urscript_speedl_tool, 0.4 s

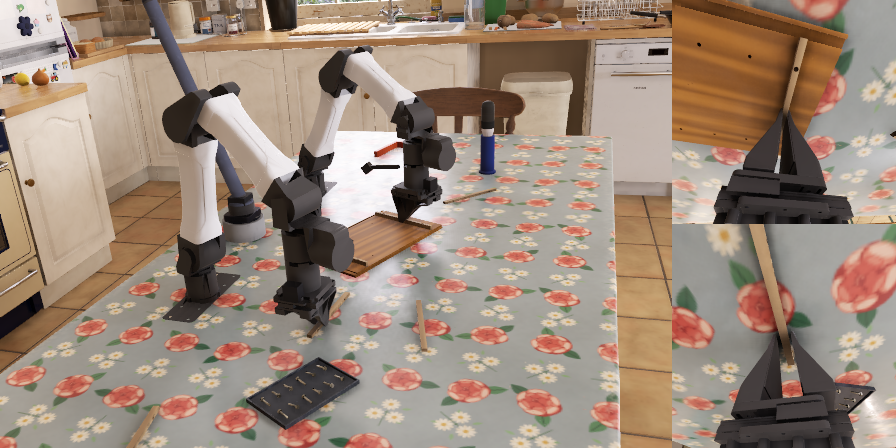R -74 617 1061, 0 100 0, 91 0 -42, 19. L 112 608 1496, -1 100 0, 67 1 74, 5. Camera 1389, -3 38 92, 100 7 0

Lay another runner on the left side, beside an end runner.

speedl(in_tool([0.000, 0.001, 0.000, -0.01, 0.00, 0.00]), a=5) # right
rq_move(232) # right
speedl(in_tool([0.000, 0.000, 0.000, 0.00, 0.00, 0.00]), a=5) # left
rq_move(250) # left
